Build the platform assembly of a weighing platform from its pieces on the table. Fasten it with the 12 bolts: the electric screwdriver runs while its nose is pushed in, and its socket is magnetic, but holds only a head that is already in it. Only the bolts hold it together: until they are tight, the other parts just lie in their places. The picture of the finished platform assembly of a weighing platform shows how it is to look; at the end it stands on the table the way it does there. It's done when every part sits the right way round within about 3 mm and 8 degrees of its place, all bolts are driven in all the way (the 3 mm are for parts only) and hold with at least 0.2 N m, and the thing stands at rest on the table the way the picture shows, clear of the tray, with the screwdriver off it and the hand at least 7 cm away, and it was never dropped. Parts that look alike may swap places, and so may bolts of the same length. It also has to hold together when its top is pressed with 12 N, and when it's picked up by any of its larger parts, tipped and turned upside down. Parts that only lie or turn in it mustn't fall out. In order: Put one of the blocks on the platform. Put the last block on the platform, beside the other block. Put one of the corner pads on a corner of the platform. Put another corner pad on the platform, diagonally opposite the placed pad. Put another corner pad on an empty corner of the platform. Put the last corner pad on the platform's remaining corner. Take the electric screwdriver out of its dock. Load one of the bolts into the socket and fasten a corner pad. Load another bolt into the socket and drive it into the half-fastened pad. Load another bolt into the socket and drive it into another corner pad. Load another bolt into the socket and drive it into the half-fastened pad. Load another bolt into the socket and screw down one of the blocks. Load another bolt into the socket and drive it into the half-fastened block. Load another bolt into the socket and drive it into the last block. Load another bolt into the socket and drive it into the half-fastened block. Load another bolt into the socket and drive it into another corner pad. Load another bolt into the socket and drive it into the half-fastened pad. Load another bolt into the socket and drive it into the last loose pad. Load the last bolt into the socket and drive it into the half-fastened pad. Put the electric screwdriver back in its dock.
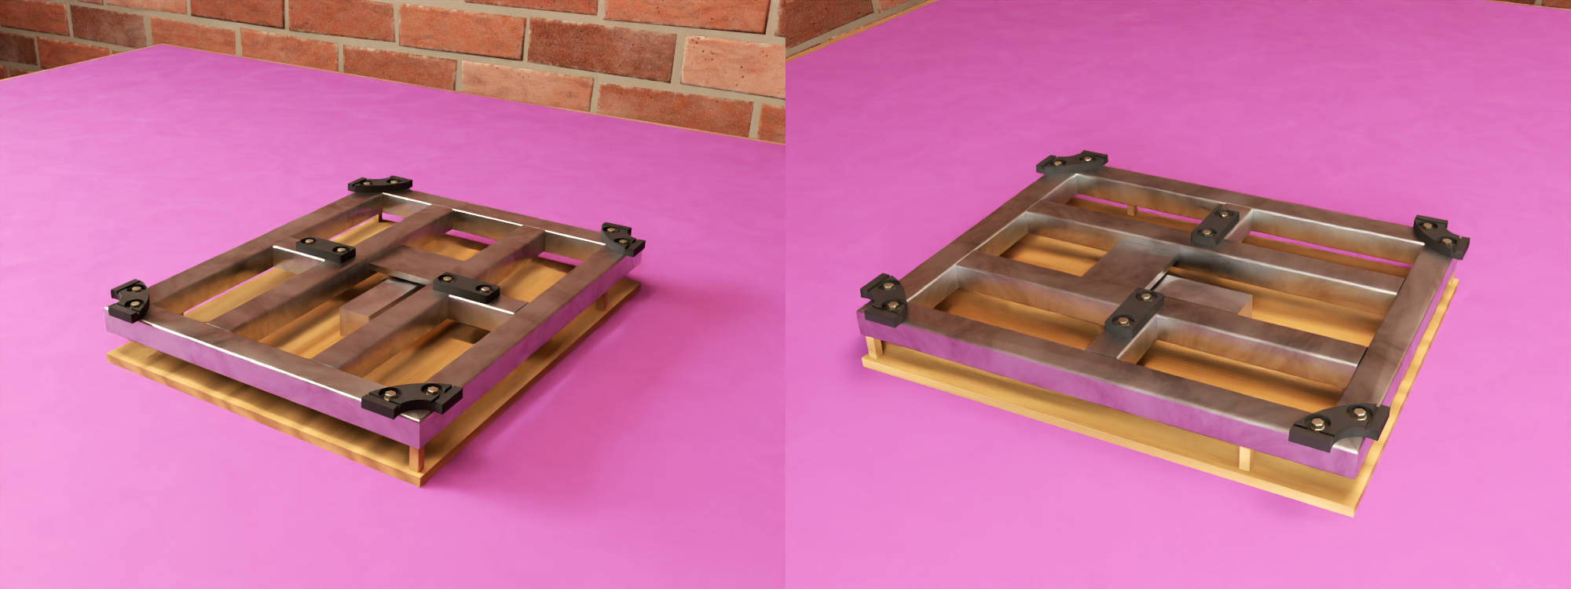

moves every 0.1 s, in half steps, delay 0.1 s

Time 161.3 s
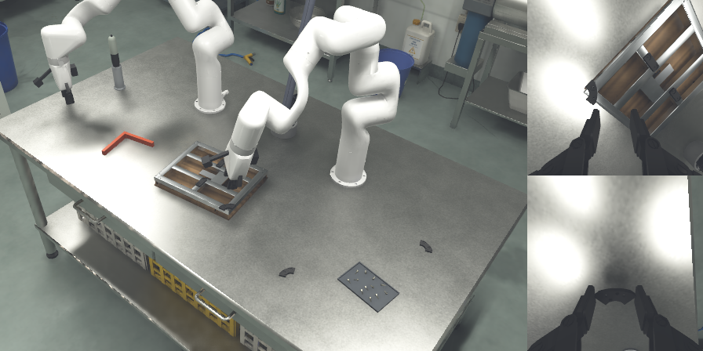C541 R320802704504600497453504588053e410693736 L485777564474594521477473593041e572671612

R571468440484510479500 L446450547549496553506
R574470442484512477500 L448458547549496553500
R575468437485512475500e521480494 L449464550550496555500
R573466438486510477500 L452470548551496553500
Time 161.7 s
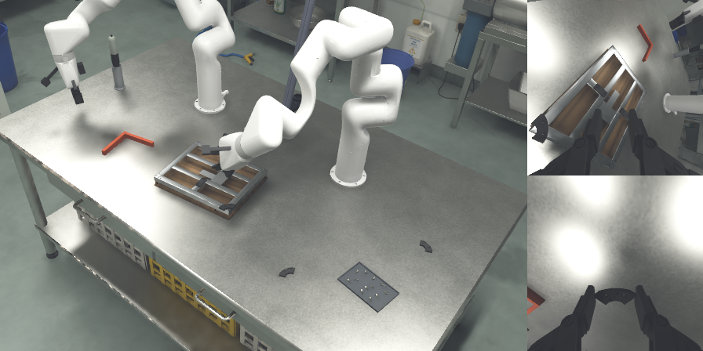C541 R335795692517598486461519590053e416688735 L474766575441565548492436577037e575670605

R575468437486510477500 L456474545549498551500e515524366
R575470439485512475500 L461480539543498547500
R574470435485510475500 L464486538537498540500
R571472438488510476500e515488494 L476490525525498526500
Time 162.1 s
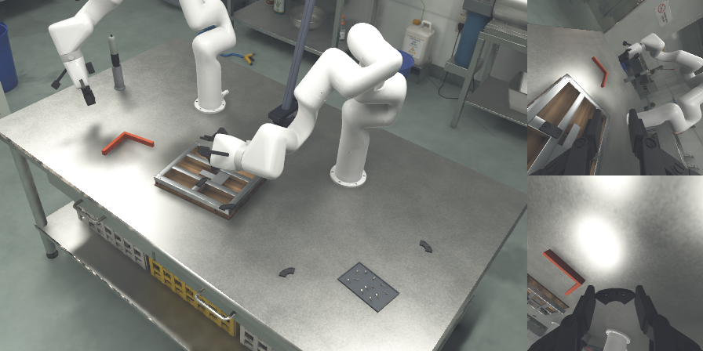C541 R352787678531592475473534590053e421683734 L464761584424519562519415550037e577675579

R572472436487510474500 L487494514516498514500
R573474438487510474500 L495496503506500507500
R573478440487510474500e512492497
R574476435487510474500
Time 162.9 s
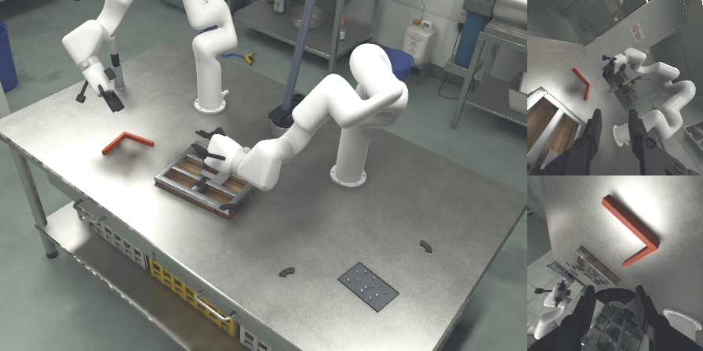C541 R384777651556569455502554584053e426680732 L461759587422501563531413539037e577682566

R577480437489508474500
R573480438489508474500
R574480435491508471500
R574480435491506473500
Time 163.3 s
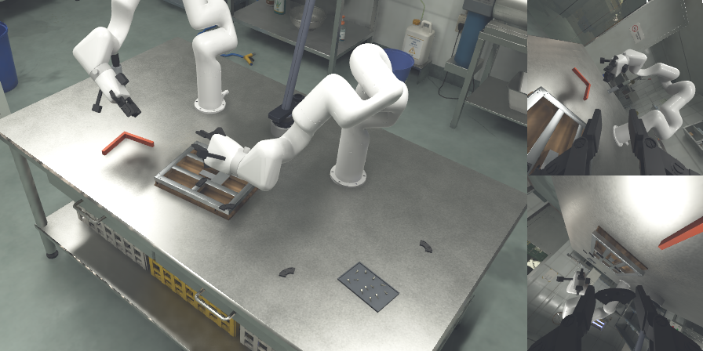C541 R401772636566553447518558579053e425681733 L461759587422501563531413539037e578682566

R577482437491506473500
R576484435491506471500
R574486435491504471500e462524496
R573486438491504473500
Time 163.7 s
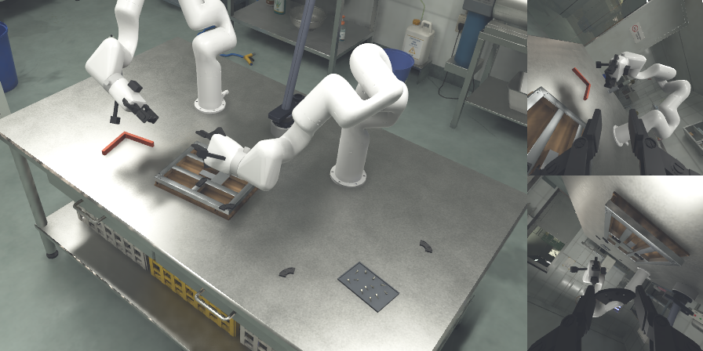C541 R418767622573535441533557575053e419684733 L461759587422501563531413539037e578682566

R573484440491504473500
R573484440491504473500
R575486439493504473500
R570488443493504475500
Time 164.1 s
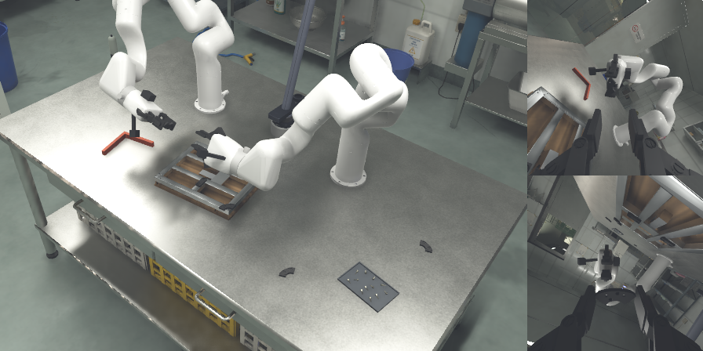C541 R434764609577515438546554571053e409692730 L461759587422501563531413539037e578682566

R557492450494502479500
R537496466496502486500
R518498481498502492500
R504500493
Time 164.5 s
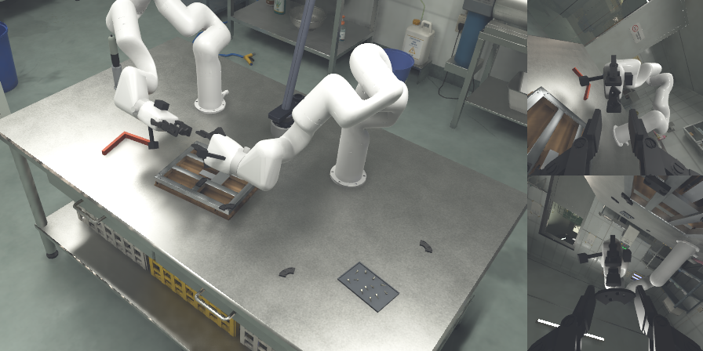C541 R447761598578500437555548568053e399701724 L461759587422501563531413539037e577682566

hold
hold
hold
hold
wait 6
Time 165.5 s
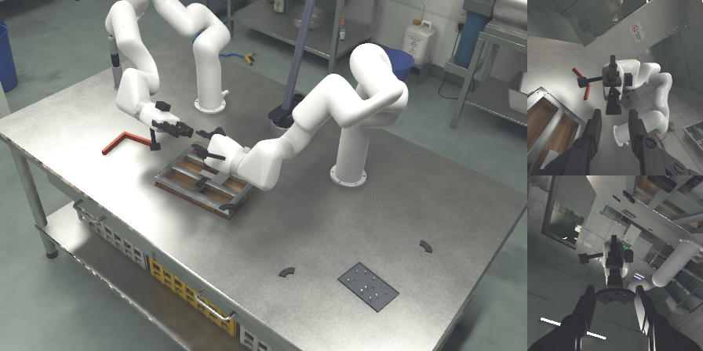C541 R448761597577499437556548568053e398702723 L461759587422501563531413539037e578682566

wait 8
L497500503
L492500508
L483500515502502501500
L473502522504504501500e479514485
L469502525
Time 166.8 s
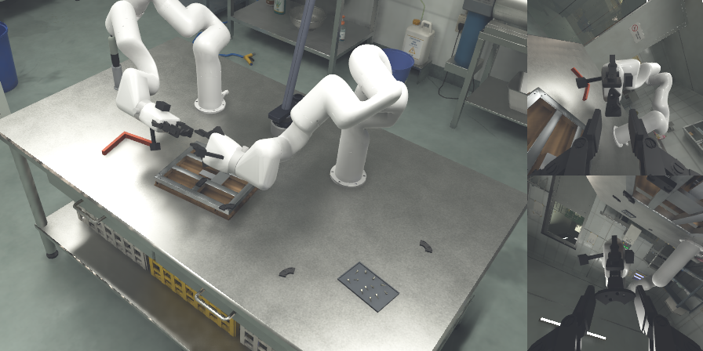C541 R448761597577499437556548567053e398702724 L459759589423500564531413538037e577683564

L472500526504502499500
L479500514502500499500
L485500514
L488498509
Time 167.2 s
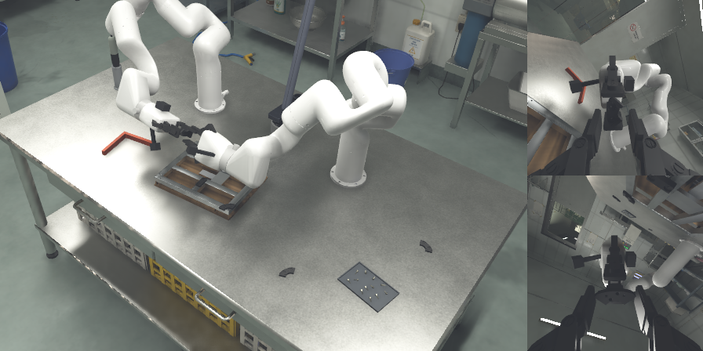C541 R448761597577499437556548568053e398702723 L453760594424498565532412535037e572686561

L493500504
L497500503
hold
hold
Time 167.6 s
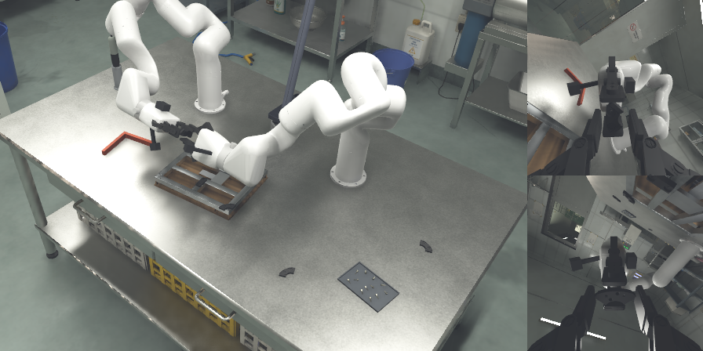C541 R448761597577499437556548568053e398702724 L451759595424499565532412536037e571687561

hold
L499500498500500500478
hold
hold
hold
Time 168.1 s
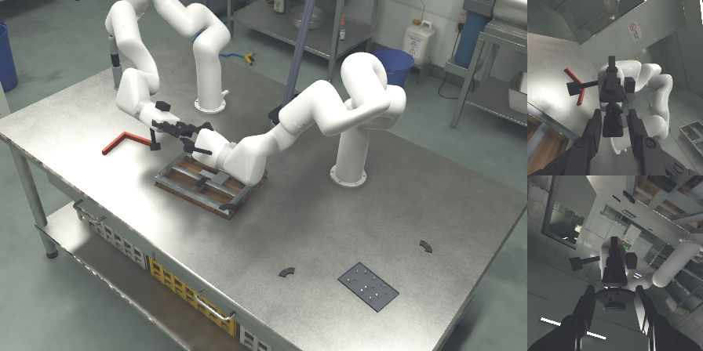C541 R448761597577499437556548568053e398702724 L451760595424499565532412536034e571687561

hold
hold
hold
hold
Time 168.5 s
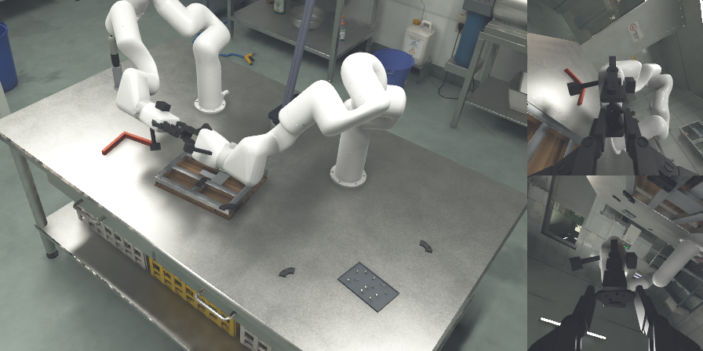C541 R448761597577499437556548568053e398702724 L451760595424499565532412536023e571687561

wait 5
R500500500500500500515
hold
hold
hold
hold
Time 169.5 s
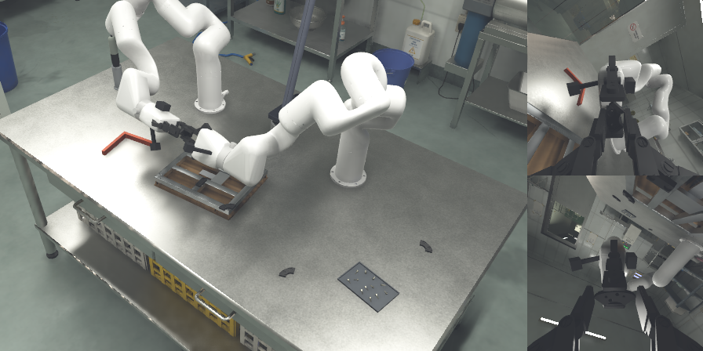C541 R448761597577499437556548568061e398702723 L451759595424499565532412536023e571687561

R500500500
hold
hold
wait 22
L501500502e510512481
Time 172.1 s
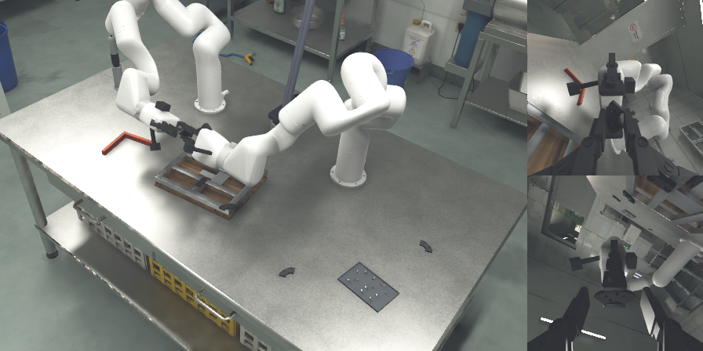C541 R448761597577499437556548568068e398702724 L451760595424499565532412536023e571687561

Le519522468
R497500503 L501500498e518520473
R491500506 L503500497
R479500516 L508500492e510506491
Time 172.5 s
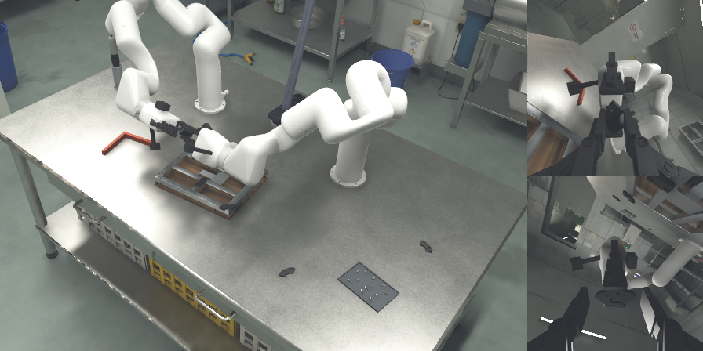C541 R447761598577499437556548567068e398702724 L451760595424498565532412535023e574690556

R469498525499500502500 L512500491
R459498533499500513500 L513502493497500497500
R462496537500498525500 L513502501492502492500
R461492541501496543500 L513504517481502482500
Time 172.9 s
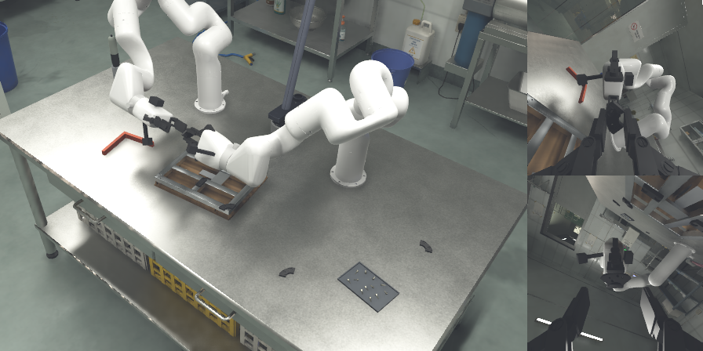C541 R440761604577504436553552567068e402699728 L454760594424501565531412537023e576690556

R464492544503492557500 L512508538470500471500
R466492544503486567500 L510514562458500459500e491416647
R470496545504482569500 L509520568452500452500
R470498545506478569500 L509528576450502449500e487452673
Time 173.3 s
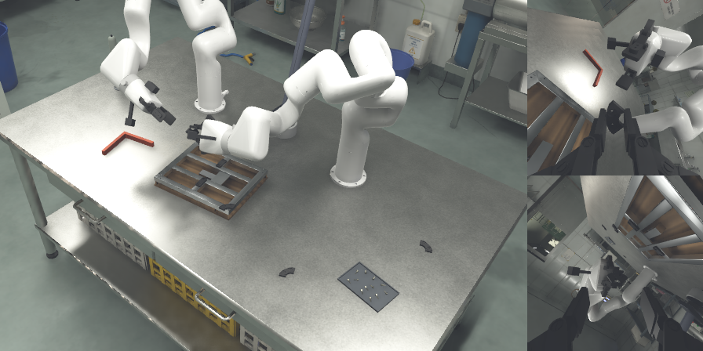C541 R432760613572538442521568570068e421684734 L456762603429534561511419557023e576677576

R466502546509474566500 L513540575449504445500
R466504544510470563500 L512542569449502447500
R465506546510468563500 L508540572448504450500
R465508546514464562500 L509548576448506452500e468520641
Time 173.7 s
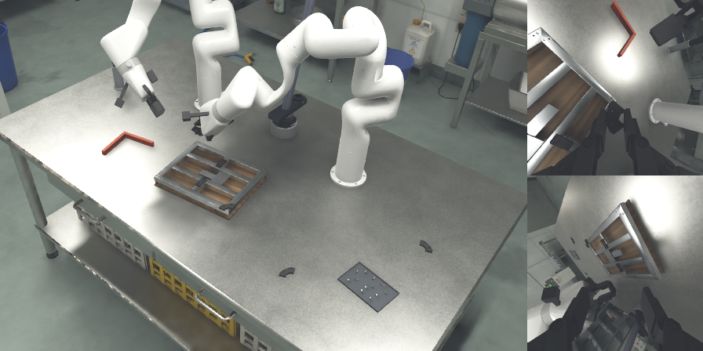C541 R424761623554573457474562574068e437677737 L458770619454579541484447583023e573670605

R466510544518462559500 L512556571452504451500
R466512544521458557500 L514556569456504451500
R466516544524458554500 L510552555460502457500
R469518539527460547500e514494490 L508538537472502470500
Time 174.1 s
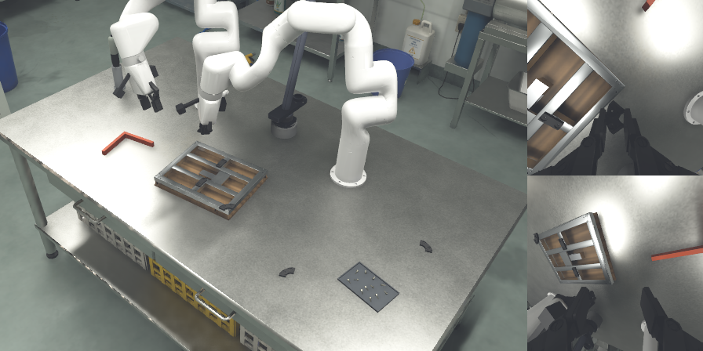C541 R416763634525595480432532566068e446676739 L460782634487599510476487596023e566679636

R474518536525464539500 L506522521485502483500
R480512526518472530500 L500508508494500491500
R488508516513484519500
R493502506506492509500
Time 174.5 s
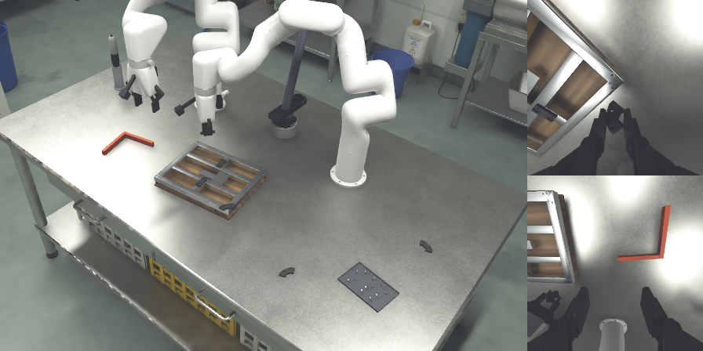C541 R411767640502600498414503551068e448675737 L462787639500600498476501597023e560687647

hold
R499498498500500500500
hold
hold
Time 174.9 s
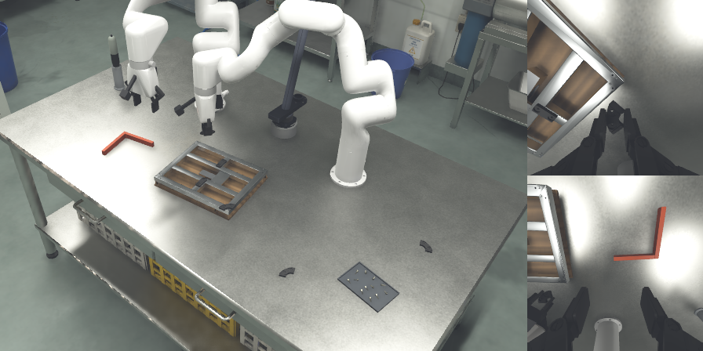C541 R410767641500600500413500549068e449674736 L462787639500600499476501597023e560687647

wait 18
L496502499
L491506498
L482516494
L471524491
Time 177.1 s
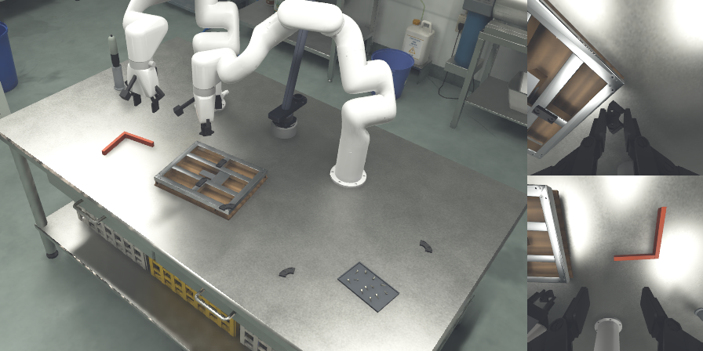C541 R410767641500600500413500549068e449674736 L461788639500600499476501597023e559687647

L466526488502500501500
L466528490
L477526491501500502500e478524510
L489520499
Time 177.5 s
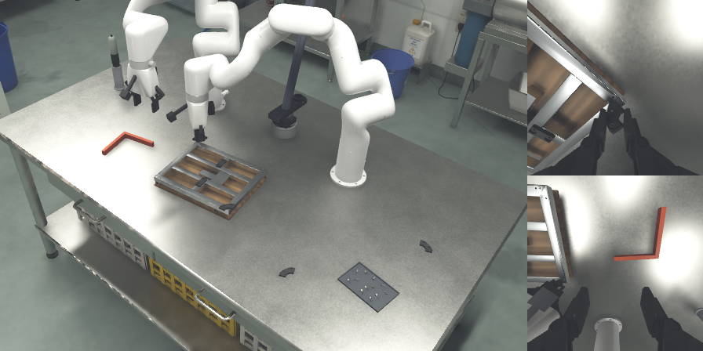C541 R410767641500600500413500549068e449674736 L454793636500600499476500597023e552692648

L496514501
L498510499
L500508500
L500506500
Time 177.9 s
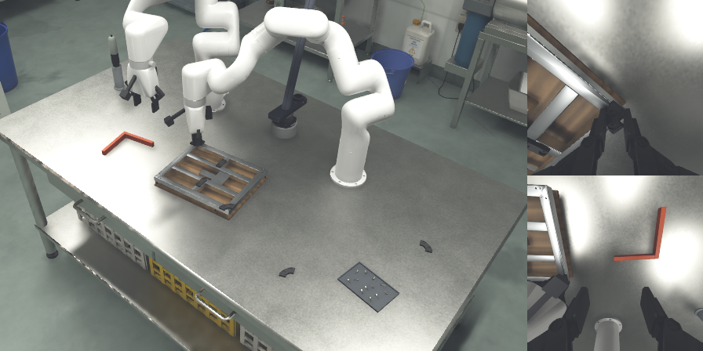C541 R410767641500600500413500549068e449674736 L452797636499600500476500597023e550695650

hold
L502508499
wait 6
L502504501
L502500501
L502498501
L501500502
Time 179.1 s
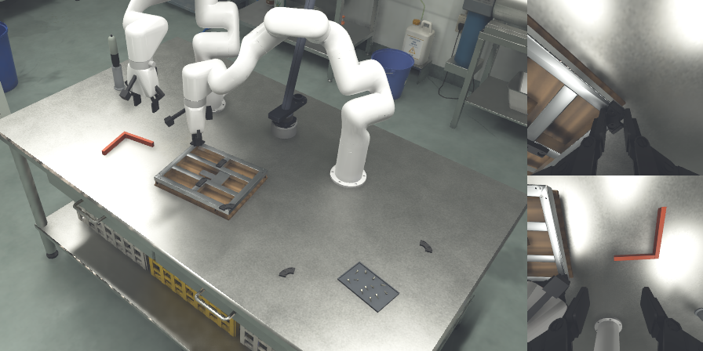C541 R410767641500600500413500549068e449674736 L453797637499600499476500597023e550695650

L500504500
L500506500
L502506499
hold
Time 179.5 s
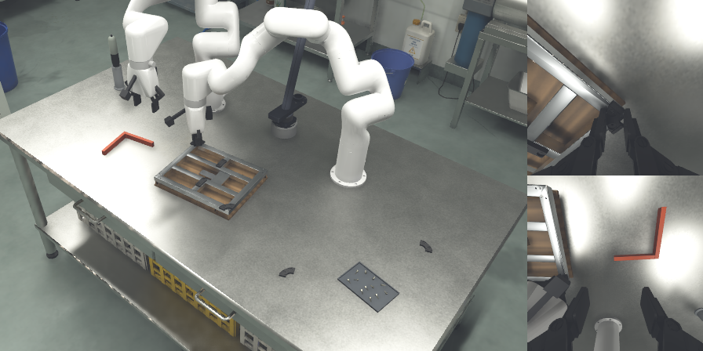C541 R410767641500600500413500549068e449674736 L453797637499600500476500597023e550695650

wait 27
L502506499500500500514
hold
hold
hold
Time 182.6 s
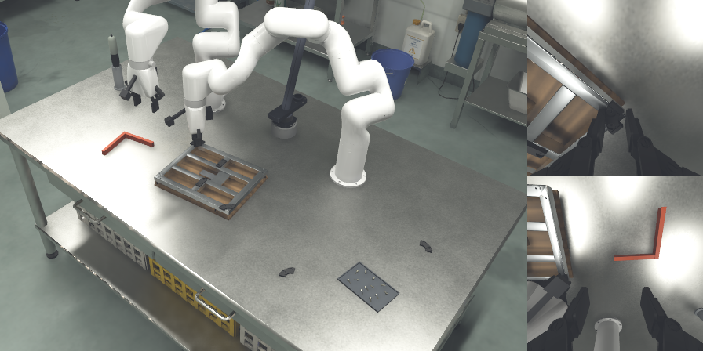C541 R410767641500600500413500549068e449674736 L453797637499600500476500597033e550695650

L501502498
L502500499
L502496499
L504484499
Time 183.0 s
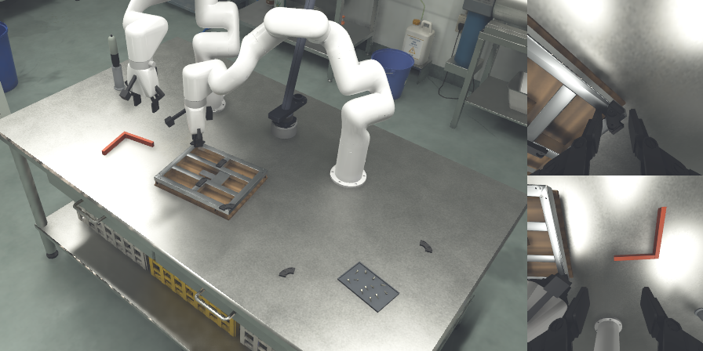C541 R410767641500600500413500549068e449674736 L453797637499600499476500597037e550695650

L507470502
L522460505
L539456508
L535464507
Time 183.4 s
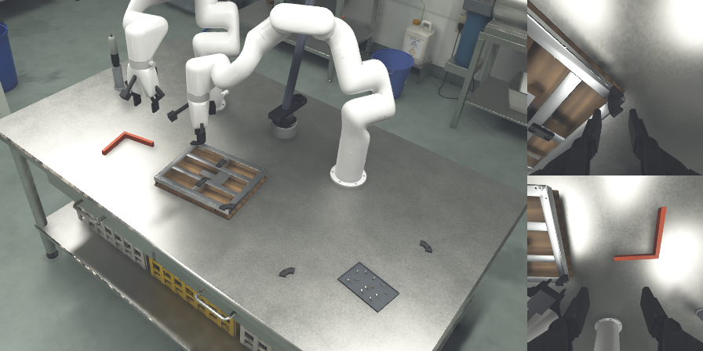C541 R410767641500600500413500549068e449674736 L457791637499600500476500597037e554691648

L524476506
L514490505e515496502
L504496501
hold
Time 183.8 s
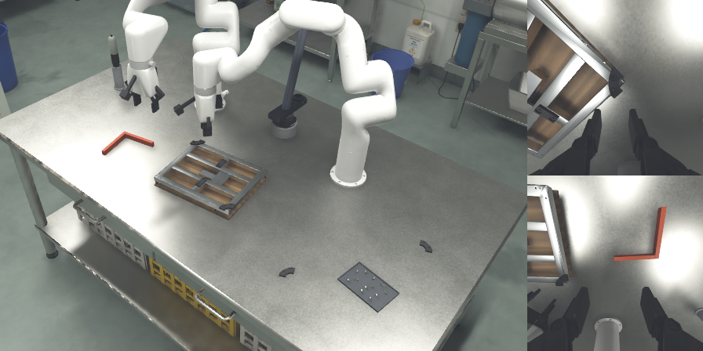C541 R410767641500600500413500549068e449674736 L461786638499600500476500597037e561686647

hold
hold
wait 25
L502500493
L508498483
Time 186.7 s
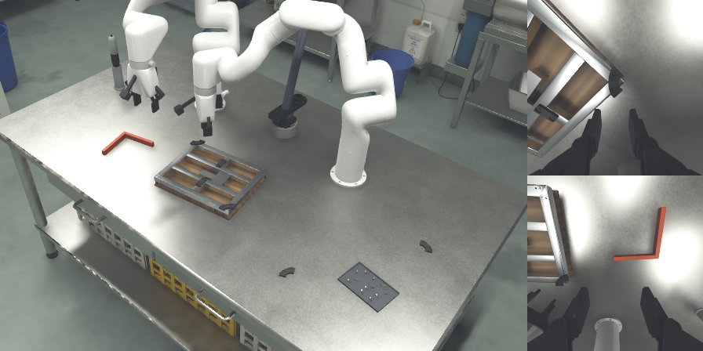C541 R410767641500600500413500549068e449674736 L461786638499600500476500597037e561687647

L517496462500498500500
L527496445500496500500
L535496427500496500500
L538494418500496500500e520476472
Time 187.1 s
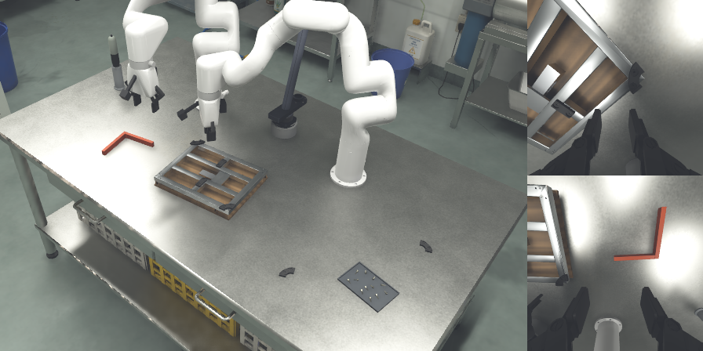C541 R410767641500600500413500549068e449674736 L466786629499600499474500597037e563684644

L541494411500494500500
L545496418499496498500
L546496414499496498500
L546496416499496498500e518484475
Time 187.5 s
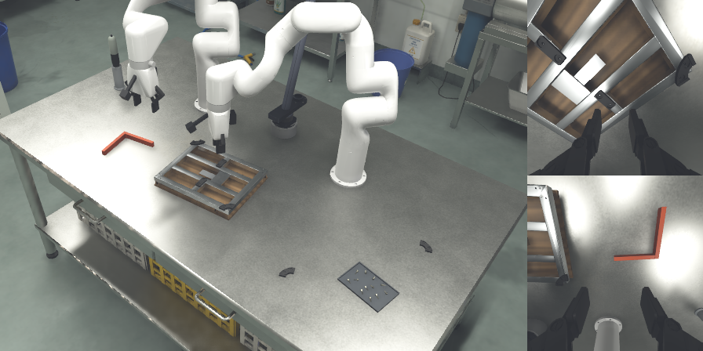C541 R410767641500600500413500549068e449674736 L475784610499600500471500596037e567678636

L544498414500496500500
L544498414500496500500
L544500414499494498500
L541500419
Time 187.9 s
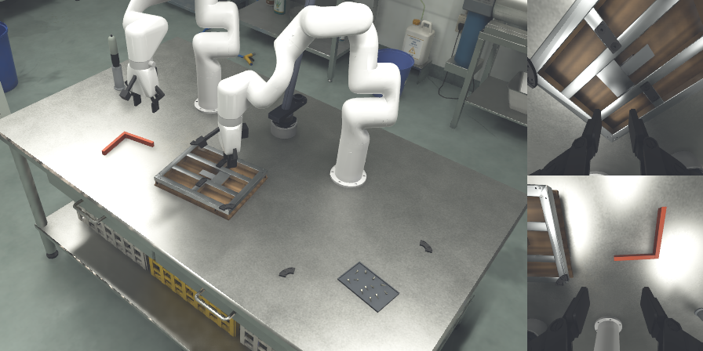C541 R410767641500600500413500549068e449674736 L485784591499600500468500595037e571675630

L544504414498494501500
L544506414498494501500
L545506412
L544504414500496500500
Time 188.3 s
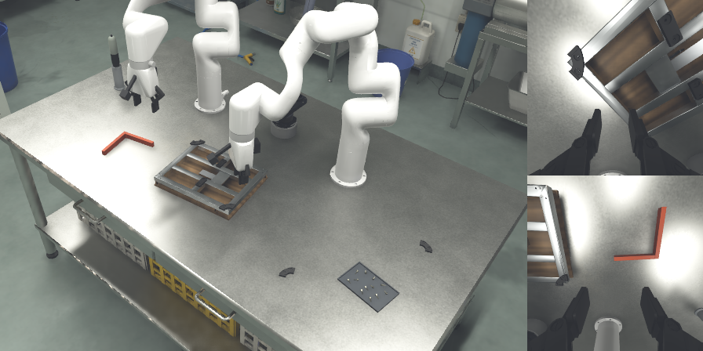C541 R410767641500600500413500549068e449674736 L494785573499600499464500593037e571674627

L548504413500494500500
L546506416
L541508419499496498500e500490446
L539508420498494499500
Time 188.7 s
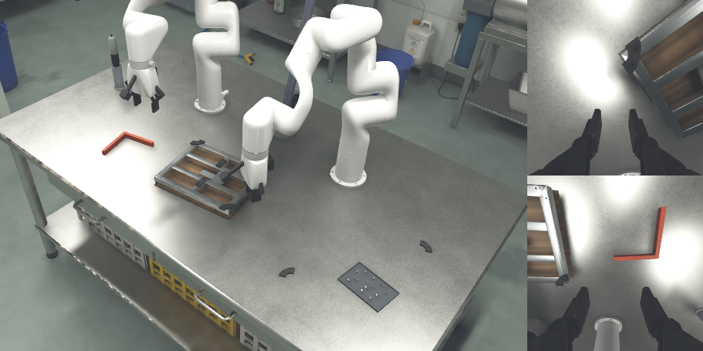C541 R410767641500600500413500549068e449674736 L504786554499600500462500592037e570672619

L538512418498494501500
L540514415500496500500e553492379
L539510411500496500500e585502358
L538514416498496501500
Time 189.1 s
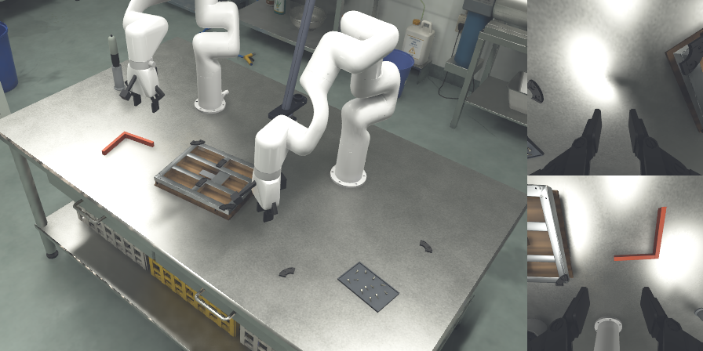C541 R410767641500600500413500549068e449674736 L513789536500600500458500591037e575670600

L539514411498496501500
L538520418499496498500
R500500500 L540520417499494498500
L541518419
